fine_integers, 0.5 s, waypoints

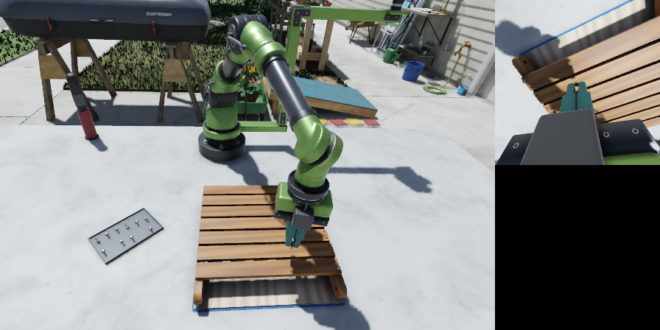R 498 147 112, 0 -3 -100, -22 -98 3, 6. Camera 838 10 551, -80 8 -60, 7 100 5
49762,14669,11223,30947,-3403,88,580

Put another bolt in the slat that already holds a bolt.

50372,24256,9369,29520,-6537,4097,0
